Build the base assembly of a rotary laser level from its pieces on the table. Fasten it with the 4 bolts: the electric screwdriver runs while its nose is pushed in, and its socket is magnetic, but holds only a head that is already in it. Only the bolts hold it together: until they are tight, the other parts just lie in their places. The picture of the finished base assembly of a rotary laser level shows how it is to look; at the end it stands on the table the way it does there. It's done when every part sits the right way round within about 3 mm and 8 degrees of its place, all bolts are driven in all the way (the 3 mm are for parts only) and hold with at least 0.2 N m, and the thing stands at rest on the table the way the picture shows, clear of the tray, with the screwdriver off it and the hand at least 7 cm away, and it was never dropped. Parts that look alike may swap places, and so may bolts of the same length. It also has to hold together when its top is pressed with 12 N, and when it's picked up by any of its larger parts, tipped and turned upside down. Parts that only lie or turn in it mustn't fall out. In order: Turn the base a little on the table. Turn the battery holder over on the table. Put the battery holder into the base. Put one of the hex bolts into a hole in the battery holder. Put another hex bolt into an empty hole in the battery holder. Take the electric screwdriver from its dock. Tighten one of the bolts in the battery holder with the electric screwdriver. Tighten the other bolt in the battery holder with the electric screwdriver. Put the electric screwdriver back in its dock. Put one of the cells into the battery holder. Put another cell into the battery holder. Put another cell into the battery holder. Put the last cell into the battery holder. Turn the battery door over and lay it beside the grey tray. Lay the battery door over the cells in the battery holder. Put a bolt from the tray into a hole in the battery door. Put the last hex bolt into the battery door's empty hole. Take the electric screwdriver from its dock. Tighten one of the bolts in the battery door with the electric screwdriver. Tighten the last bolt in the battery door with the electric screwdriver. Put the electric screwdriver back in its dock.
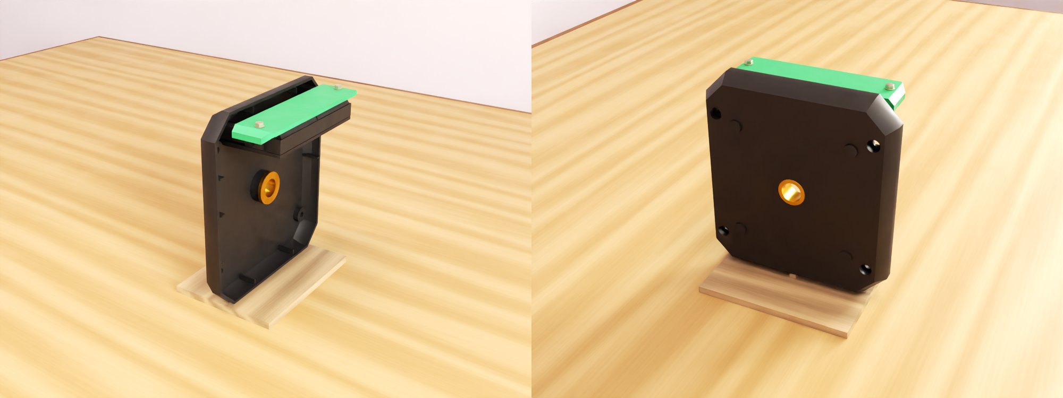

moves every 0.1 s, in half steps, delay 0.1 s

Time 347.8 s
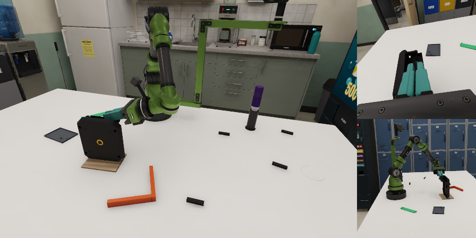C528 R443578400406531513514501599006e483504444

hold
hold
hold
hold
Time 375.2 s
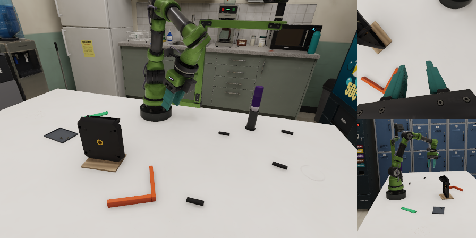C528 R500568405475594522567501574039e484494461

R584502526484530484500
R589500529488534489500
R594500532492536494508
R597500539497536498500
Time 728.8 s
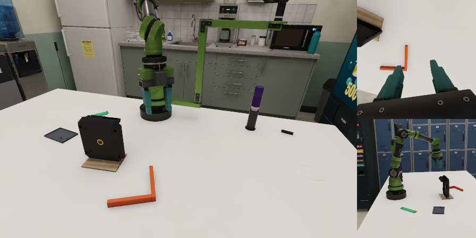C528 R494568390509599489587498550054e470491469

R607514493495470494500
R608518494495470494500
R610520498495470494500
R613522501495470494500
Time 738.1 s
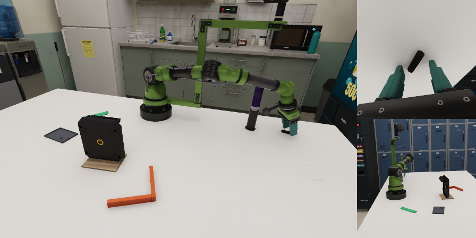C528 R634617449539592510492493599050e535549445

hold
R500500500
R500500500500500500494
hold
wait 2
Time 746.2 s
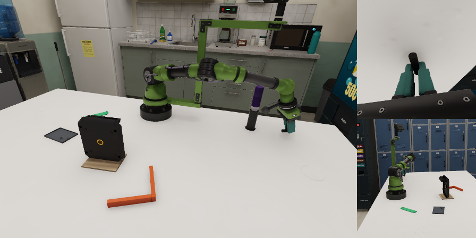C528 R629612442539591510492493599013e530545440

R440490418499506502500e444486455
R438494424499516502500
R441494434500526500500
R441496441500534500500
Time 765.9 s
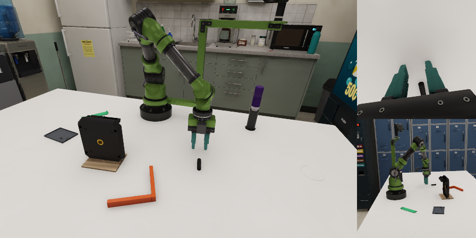C528 R525613408501600500599499489035e471507438

R497500479500524500500
R498500474500530500494
R497500472500532500500
R497498469500534500494
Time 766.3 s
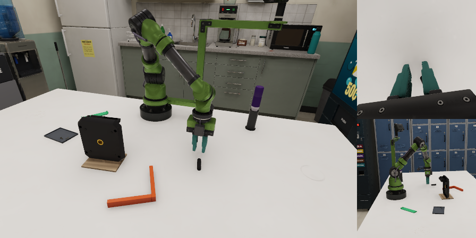C528 R524613403500600500595500467023e472509437

R497498469500536500500
R497498472500534500494
R496498471499534502500
R497498469497534501497
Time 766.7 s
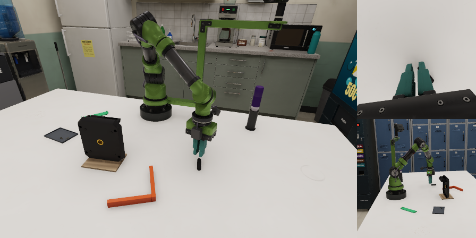C528 R523613396500600500583500444012e473510435

R499500470498534499500
R498502474500532500497
R498502482500526500500e501510491
R499508487500518500500
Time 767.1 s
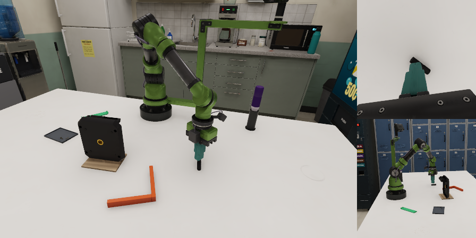C528 R523613391500600499569500428000e475511434

R500516490500510500500
R502514494
R499506497
hold
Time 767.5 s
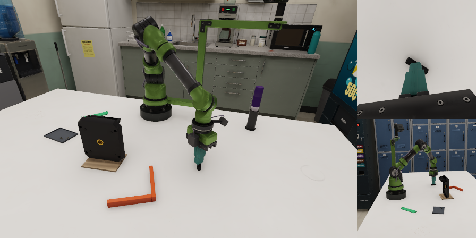C528 R523615389500600500564500423000e475514432

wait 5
R500502500
R500504500
R500506500
hold
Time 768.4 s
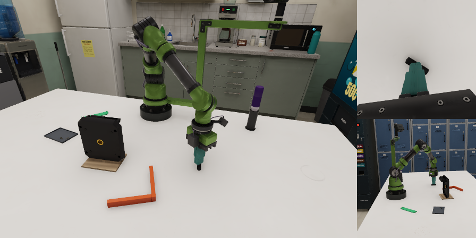C528 R523616389500600499564500423000e475514432

R503504499
R507504500
R507502500
R504502501
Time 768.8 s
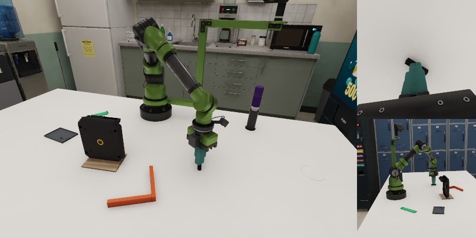C528 R524616389500600500564500423000e475514432

R504502501
hold
hold
hold
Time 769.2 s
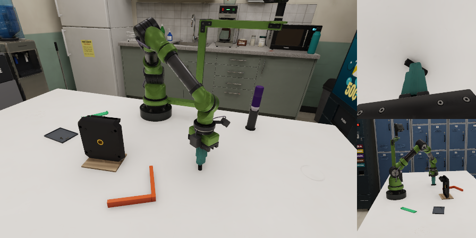C528 R524616389500600499564500423000e476514431

hold
hold
Re538482519
hold
hold
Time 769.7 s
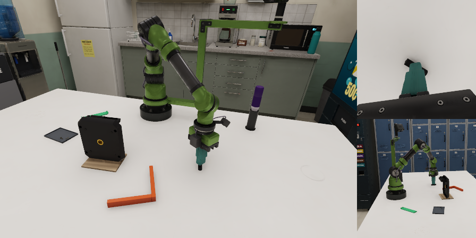C528 R525616389500600499564500423000e479513433

hold
hold
hold
R500502500
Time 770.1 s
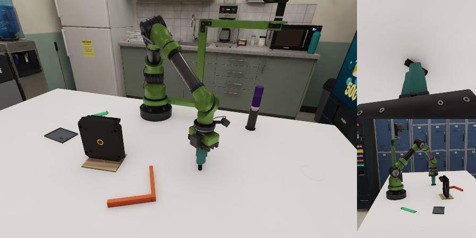C528 R524616389500600499564500423000e481512434

hold
R500500500
R500496500
R500492500499502502500
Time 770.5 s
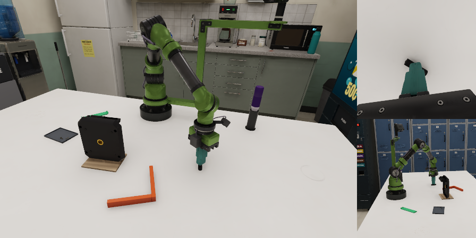C528 R525616389500600499564500423000e481512434

R497488501499506502509
R496492499499514502500
R496496499499522502518
R497498501498528503500
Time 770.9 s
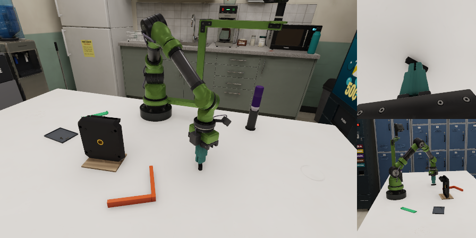C528 R524614389499600499558500419009e481511435

R496500499497534505510
R496500499497534505500
R493500500497534505510
R493498500497534505500
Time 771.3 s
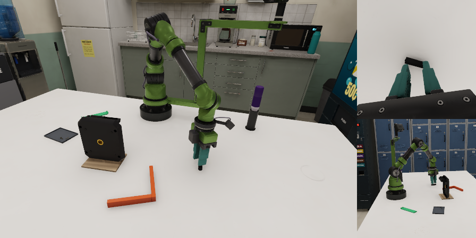C528 R523614389494600497534499406037e485509437

R494498501498534506509
R496500499499536504500
R496500502499534504500
R494500501498532506500
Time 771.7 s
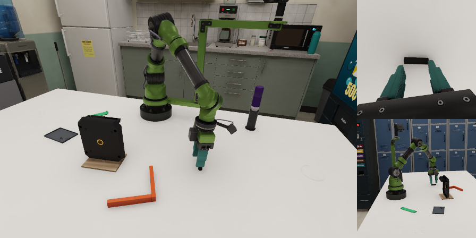C528 R522614389491600498511499401046e487509438

R496498499499528504511e504504498
R497500501501520503500
R498500499501512503500
hold
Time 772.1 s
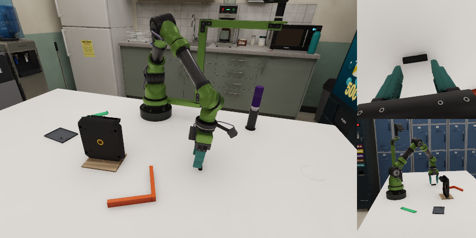C528 R521614389487599500492499400057e489510437

hold
hold
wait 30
R500500500499500502500
R500502500500502507500
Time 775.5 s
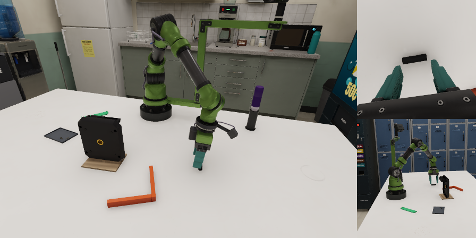C528 R521614389487599500492499400057e489510437

R501504503502502511500
R499506502503500514500
R500506500503500514500
R500508500500500510500
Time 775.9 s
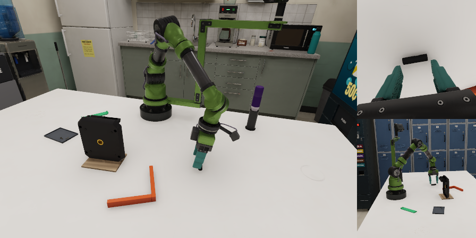C528 R521615390479598502491500400057e494513436

R502508501
R500504500
hold
R500500500500500500495
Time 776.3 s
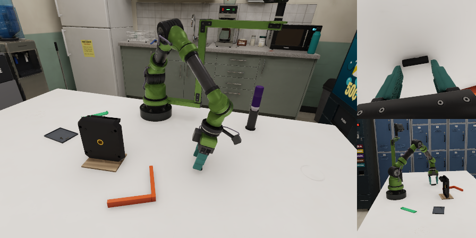C528 R521616390476597502491500400057e495513436

hold
hold
hold
hold
R500500500500500500495
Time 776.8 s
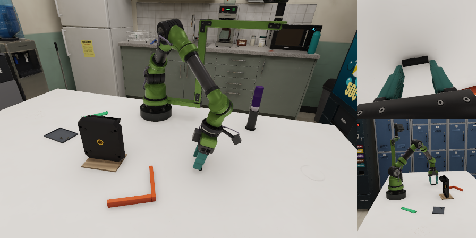C528 R521616390476597502491500400052e495513436

hold
R500500500502500501495
hold
R500500500500500500500
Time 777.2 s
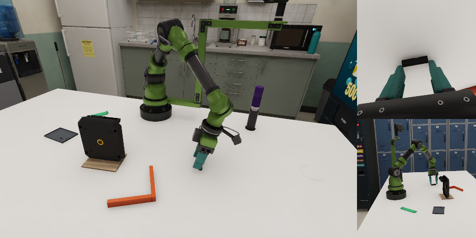C528 R521616390475597502491500400048e495514436

hold
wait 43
R500494500
R497474501
R492456502500504500500
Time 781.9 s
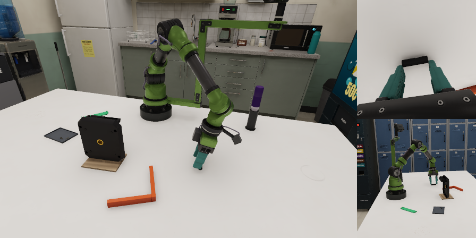C528 R521615390475597502491500400048e495513436

R479448505499518497500
R467448509499528494500
R454448510499534494500
R448450513501538496500
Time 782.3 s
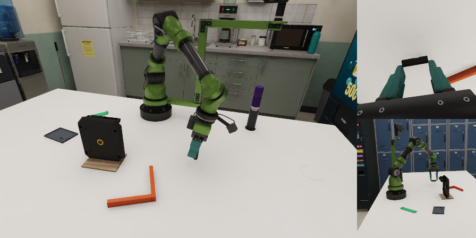C528 R516603391479598505477500403048e491507441

R445450513499540494500
R446450512498538496500
R451450512498538496500
R449450514498538496500
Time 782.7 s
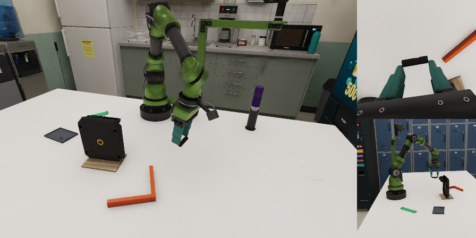C528 R504592394484598509450500414048e483500449

R448450516496538495500
R447450515496538495500
R446454512497538498500
R446456512497538498500
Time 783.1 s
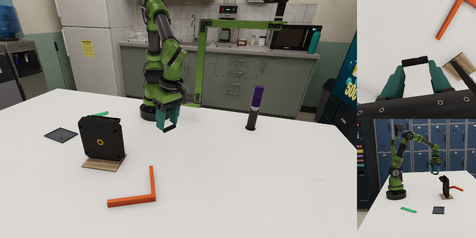C528 R491580397491599509425500434048e477493461

R443460512495538497500
R441466513495538497500
R441472513497538498500
R437478515496538499500
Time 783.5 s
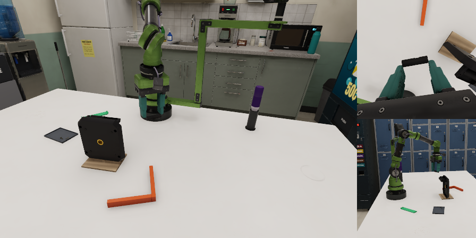C528 R480573399496600508410500456048e475491467

R436484517494538498500
R434490518494538498500
R432496519496536499500
R429498519496536499500
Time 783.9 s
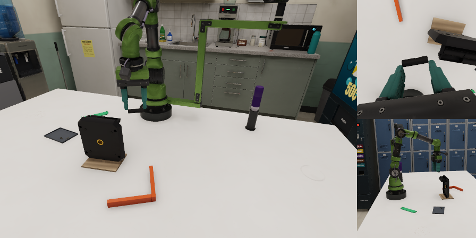C528 R466570403499600504401500483048e473489474

R428498521494538501500
R433500517494536501500
R449510511496528502500
R463518504497520501500
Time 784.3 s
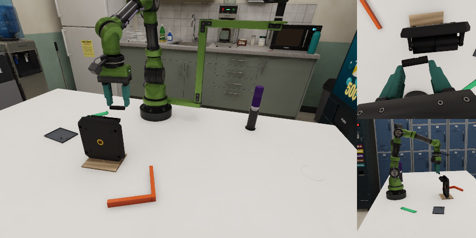C528 R450571407500600500401500512048e471489478

R481526497
R490526493
hold
hold
